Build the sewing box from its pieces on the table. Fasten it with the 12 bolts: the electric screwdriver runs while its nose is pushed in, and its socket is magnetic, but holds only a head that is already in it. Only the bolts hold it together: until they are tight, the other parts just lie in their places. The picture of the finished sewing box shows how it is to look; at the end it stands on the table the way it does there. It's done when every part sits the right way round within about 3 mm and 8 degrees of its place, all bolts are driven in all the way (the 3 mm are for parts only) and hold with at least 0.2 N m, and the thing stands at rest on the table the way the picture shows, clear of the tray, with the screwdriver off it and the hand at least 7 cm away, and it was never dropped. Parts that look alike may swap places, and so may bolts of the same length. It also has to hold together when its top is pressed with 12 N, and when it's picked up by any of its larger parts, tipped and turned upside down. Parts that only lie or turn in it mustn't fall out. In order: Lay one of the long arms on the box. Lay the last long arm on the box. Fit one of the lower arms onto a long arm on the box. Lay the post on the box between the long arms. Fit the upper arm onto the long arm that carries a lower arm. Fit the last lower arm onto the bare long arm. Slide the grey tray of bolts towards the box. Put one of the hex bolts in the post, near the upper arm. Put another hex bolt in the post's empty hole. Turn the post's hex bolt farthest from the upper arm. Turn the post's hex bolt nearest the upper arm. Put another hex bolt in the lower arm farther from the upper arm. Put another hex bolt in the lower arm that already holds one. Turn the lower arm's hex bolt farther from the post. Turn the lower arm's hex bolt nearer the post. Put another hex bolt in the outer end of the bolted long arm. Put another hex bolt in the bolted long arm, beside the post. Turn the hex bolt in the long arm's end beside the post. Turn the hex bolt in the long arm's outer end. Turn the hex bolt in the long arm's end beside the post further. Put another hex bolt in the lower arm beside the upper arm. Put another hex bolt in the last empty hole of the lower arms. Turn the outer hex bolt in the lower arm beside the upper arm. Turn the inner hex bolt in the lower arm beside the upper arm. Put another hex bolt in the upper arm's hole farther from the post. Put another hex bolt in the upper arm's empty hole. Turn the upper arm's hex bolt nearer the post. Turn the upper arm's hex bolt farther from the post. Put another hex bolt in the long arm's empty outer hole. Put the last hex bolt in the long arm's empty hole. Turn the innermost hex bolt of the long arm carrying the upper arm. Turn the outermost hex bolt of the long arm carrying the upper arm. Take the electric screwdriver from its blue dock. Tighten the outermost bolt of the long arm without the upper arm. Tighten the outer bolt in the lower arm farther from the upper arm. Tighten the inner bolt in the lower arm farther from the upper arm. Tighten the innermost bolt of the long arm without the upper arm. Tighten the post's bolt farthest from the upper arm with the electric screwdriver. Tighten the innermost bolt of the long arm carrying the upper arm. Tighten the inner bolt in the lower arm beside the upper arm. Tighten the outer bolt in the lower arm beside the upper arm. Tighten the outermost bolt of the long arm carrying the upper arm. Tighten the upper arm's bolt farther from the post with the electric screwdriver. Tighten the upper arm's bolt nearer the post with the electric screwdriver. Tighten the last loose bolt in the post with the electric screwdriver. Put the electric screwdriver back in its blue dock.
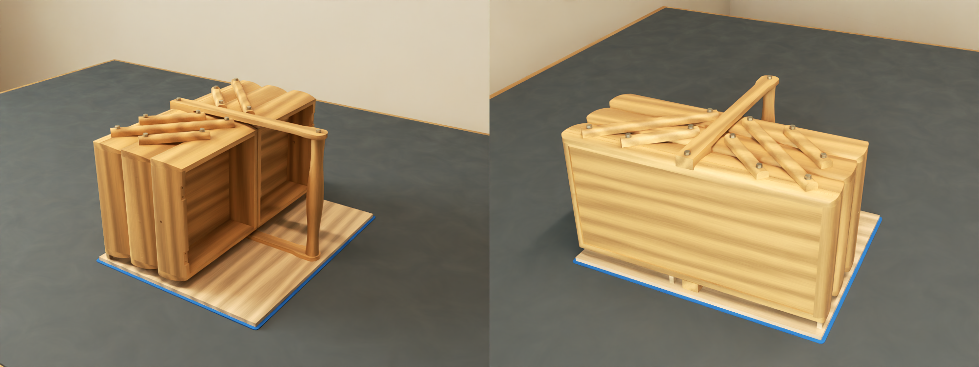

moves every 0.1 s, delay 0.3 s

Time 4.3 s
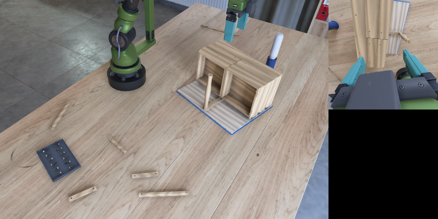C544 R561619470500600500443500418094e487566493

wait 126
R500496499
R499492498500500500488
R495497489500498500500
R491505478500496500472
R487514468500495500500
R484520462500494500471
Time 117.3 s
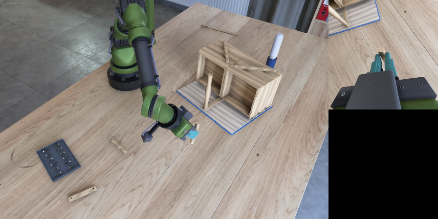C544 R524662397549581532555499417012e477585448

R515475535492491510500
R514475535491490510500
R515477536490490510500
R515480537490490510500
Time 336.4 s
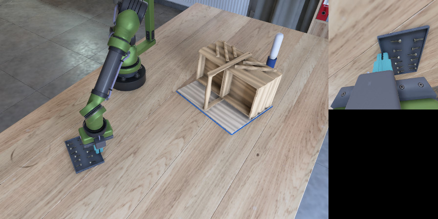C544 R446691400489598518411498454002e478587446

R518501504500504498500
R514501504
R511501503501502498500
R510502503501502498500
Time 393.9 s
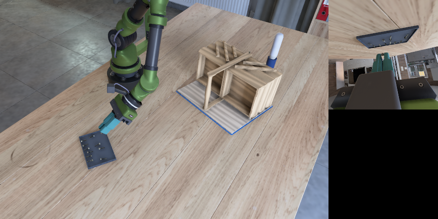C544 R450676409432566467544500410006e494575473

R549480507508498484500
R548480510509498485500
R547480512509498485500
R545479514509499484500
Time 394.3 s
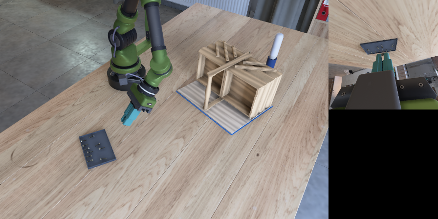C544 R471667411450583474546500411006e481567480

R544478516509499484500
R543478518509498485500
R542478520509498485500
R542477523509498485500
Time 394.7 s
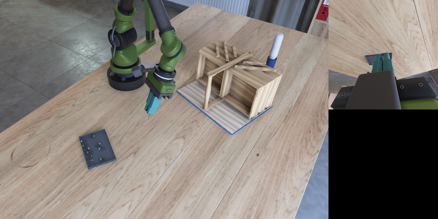C544 R491658416471594484549500413006e476564484

R541478526509499485500
R540480528509499485500
R541482530510498485500
R541484533510498485500
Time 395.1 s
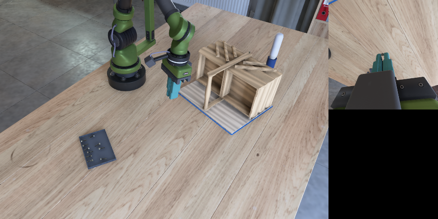C544 R509648424493600496551500414006e473563487

R538488536510498484500
R534492535510499485500
R528496530509499488500
R520500522507499491500
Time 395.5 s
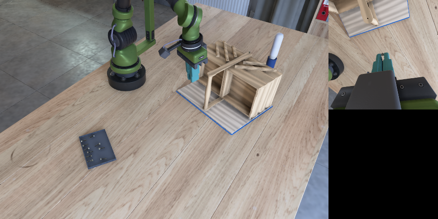C544 R527640437515598510554501416006e471562490

R510506512504500495500
R503508504
hold
hold
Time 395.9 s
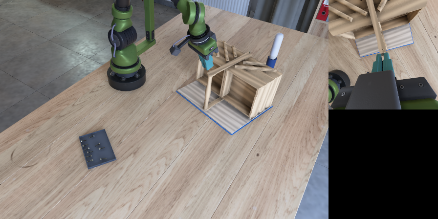C544 R539638450532592523555502417006e470562491

hold
R500500500
hold
hold
hold
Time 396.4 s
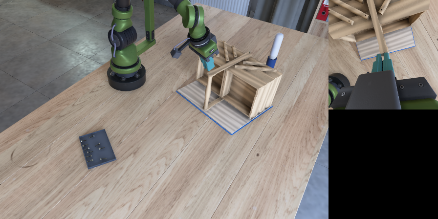C544 R540640451534591524555502416006e470562491

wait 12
R500502500
R501506499
R501508499
R500507500
R499506500
R500506500
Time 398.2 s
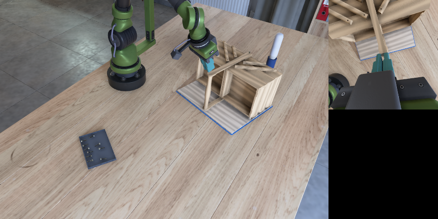C544 R540642451533591524555502416006e470562491

R500505500
R500503500
hold
R500501500
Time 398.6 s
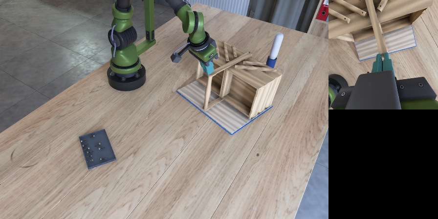C544 R540645451534591524555502416006e471562490

hold
R500500500
hold
hold
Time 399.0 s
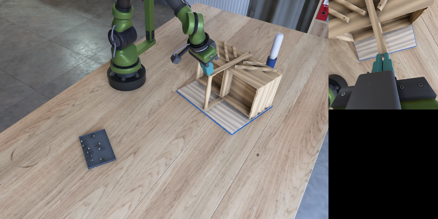C544 R540645451533591524555502416006e472563490

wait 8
R500500500499498501500
R500500500498497502500
hold
R500501501
hold
R500501500
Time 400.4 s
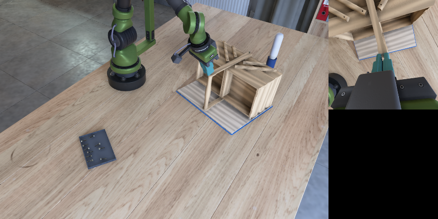C544 R540645451532592523557501418006e472563490

R500502500
hold
R500501500
hold
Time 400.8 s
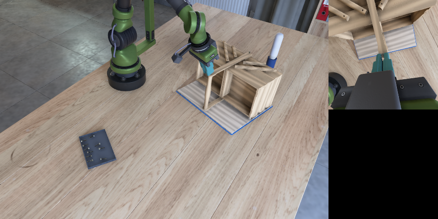C544 R540645451531592523557501418006e472563490

hold
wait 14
R501501500500500501500
R501501500499499502500
R501501500
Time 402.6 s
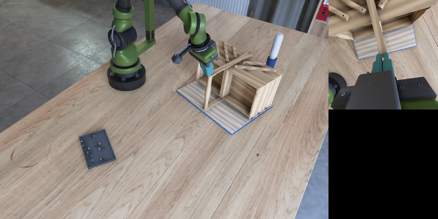C544 R540646451531592523557501418006e472563490

R500502500499500501500
R500502500
R500502500
R500502500
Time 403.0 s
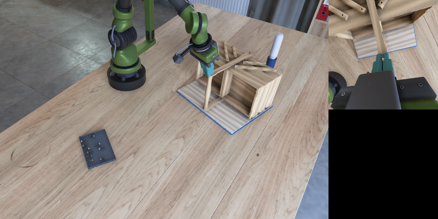C544 R540646451529593523558502418006e473563489

hold
R500502500
R500502500
R500502501
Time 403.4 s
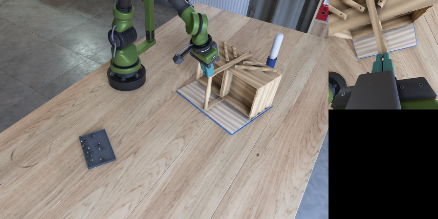C544 R540647451529593522557501418006e473563489

hold
R500500500
hold
hold
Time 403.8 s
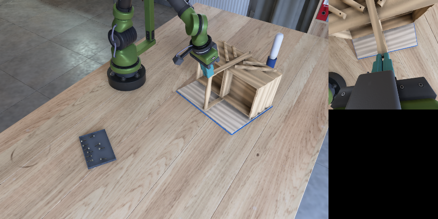C544 R540648451529593522557501418006e473563489

hold
hold
hold
hold
hold
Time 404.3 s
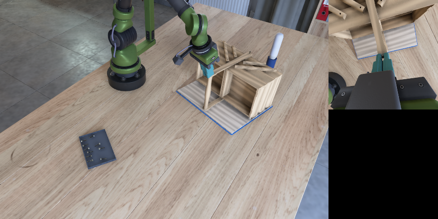C544 R540648451529593522557501418006e473563489

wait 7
R500500500500500500514
hold
R500500500500500500505
hold
hold
hold
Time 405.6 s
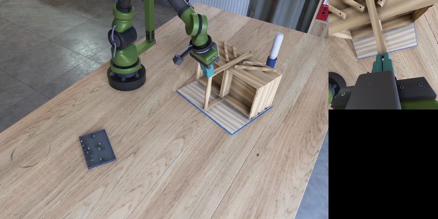C544 R540648451529593522557501418012e473563489

hold
R500500500497500505500
R500499500492500511500
R501499501490500513500
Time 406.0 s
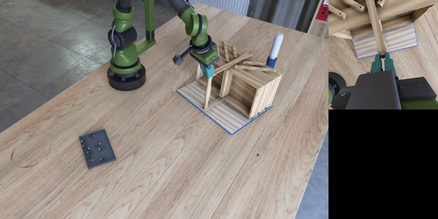C544 R540648451529593522557501418011e473563489

R502498502490500513509
R504498503490500513500
R505497503490498513500
R504498502493480508500
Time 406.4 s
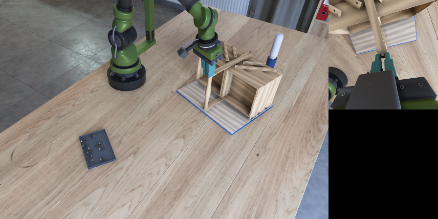C544 R540648451515598512557501418011e475563490

R501499500497460503500
R500501499499449501500
R500500500500447500500
R500500500500447500500
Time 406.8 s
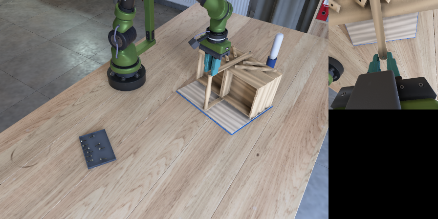C544 R542647452500600500572500431020e479564491

R500500500500449500500
R500500500500466500500
hold
R500500500500498500500
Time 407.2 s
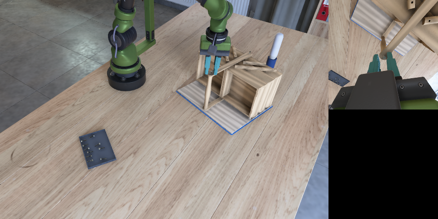C544 R542647452499600500600501501020e478564490

hold
hold
hold
hold
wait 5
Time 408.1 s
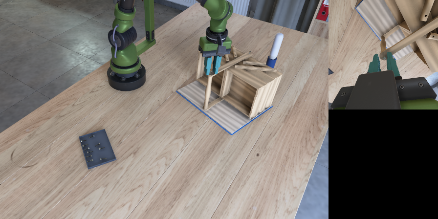C544 R542647452500600500598501522020e478564489

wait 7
R500500500499500499500
R500500500497500499500
R500500501497500499500
hold
hold
R500500500500500500480
hold
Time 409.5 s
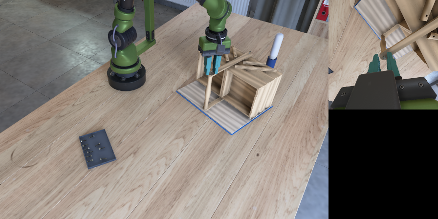C544 R542647452501600497598500522020e477564490

hold
hold
hold
hold
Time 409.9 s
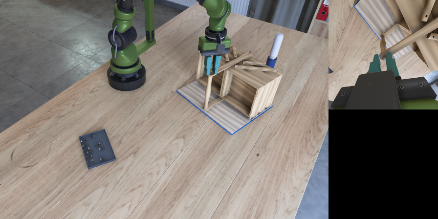C544 R542647452501600496598500522010e477564490

hold
R500500500501500501500
R500501499503501501500
R500501499504517500500
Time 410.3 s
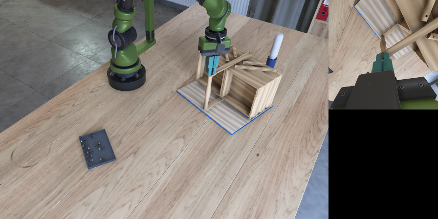C544 R542647452501600496598500522006e477564490

R500501500502538500500
R500500500500550500500
R500500500500552500500
R500501500500553500500
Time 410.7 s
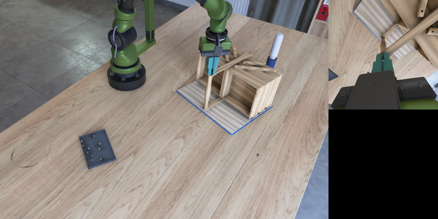C544 R542647452500600501600500504006e478564489

R500501500500553500500
R500501500500552500500
R500501500500552500500
R500501500500553500500
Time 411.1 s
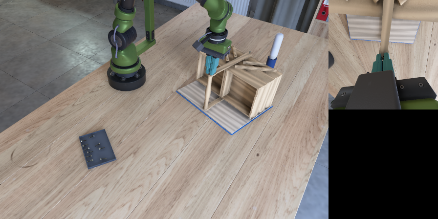C544 R542647452500600500574500433006e479564490

R500501500500553500500
R500501500500553500500
R500501499500553500500
R500501499500553500500e504500505
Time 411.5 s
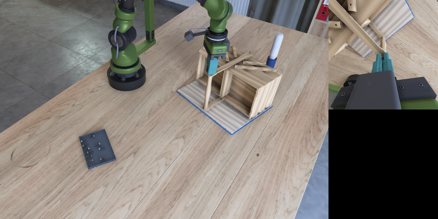C544 R542647452500600500506500400006e479564491

R500501499500552500500
R500501499500552500500
R500501499500553500500
R500501499499553500500
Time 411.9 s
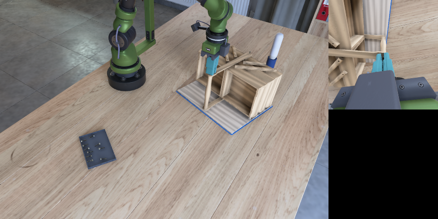C544 R542647452500600501434500425006e480564492

R500501499499553500500
R500501499499553500500
R500501499500553500500
R500501499500552499500
